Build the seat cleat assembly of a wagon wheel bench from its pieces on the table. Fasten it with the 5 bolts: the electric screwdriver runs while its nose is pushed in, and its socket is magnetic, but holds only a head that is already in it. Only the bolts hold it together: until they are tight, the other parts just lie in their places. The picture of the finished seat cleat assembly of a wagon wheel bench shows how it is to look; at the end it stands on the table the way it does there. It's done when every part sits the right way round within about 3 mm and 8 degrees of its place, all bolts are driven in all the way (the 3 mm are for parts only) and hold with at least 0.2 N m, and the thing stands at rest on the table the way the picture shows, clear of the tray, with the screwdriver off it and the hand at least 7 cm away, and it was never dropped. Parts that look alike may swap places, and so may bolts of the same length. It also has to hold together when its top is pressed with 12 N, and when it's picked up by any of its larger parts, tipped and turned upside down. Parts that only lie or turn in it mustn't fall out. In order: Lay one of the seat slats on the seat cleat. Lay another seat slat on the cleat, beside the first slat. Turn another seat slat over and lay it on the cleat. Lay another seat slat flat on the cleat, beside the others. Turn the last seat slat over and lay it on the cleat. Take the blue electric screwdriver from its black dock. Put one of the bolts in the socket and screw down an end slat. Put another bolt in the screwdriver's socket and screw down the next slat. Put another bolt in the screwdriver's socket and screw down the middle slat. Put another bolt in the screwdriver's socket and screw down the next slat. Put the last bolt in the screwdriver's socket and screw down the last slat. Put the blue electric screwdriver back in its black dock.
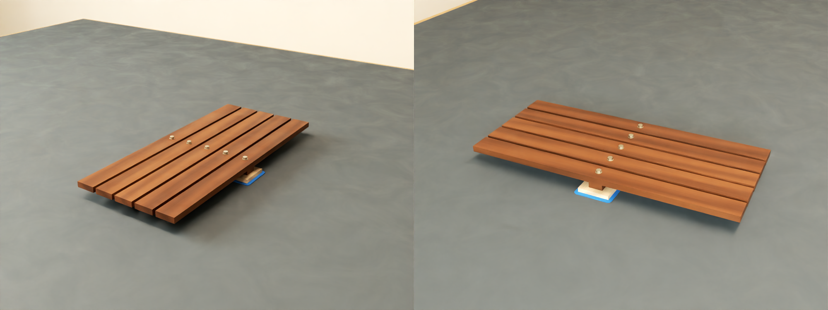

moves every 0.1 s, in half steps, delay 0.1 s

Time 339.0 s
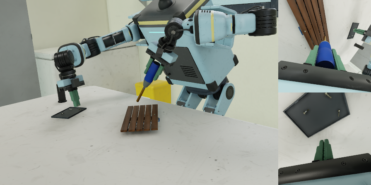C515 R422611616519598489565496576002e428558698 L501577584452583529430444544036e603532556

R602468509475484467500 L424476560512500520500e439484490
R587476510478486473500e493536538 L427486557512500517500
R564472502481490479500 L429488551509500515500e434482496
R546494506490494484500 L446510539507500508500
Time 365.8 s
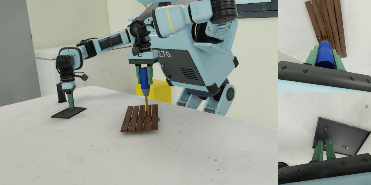C515 R408619639501600499506499400010e422560715 L498584580500600499415501553036e570516556

L500508500
hold
L500508500
hold
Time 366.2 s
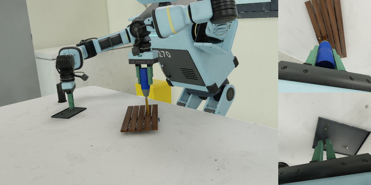C515 R408619639501600499506499400010e422560715 L498584580500600499415501553036e570516556

hold
hold
hold
L501510498
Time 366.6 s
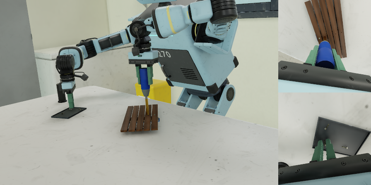C515 R408619639501600499506499400010e422560715 L498584580500600499415501553036e570516556

hold
hold
hold
L500508500
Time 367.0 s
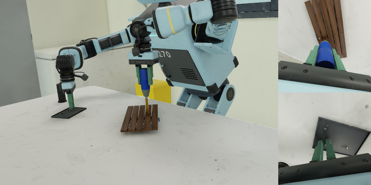C515 R408619639501600499506499400010e422560715 L498585580500600499415500553036e570517556

hold
hold
hold
hold
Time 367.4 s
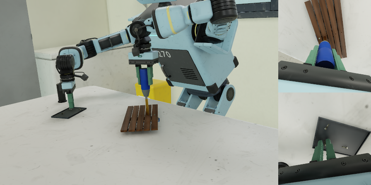C515 R408619639501600499506499400010e422560715 L498585580500600499415501553036e570517556

hold
hold
L501508498
hold
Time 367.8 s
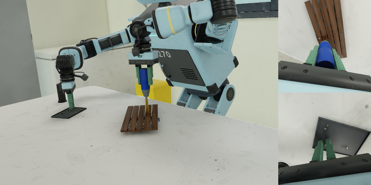C515 R408619639501600499506499400010e422560715 L498585580500600499415501553036e570517556

hold
L500510500
hold
hold
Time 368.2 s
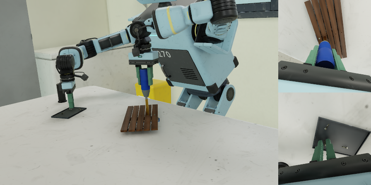C515 R408619639501600499506499400010e422560715 L498585580500600499415500553036e570517556

hold
hold
hold
hold
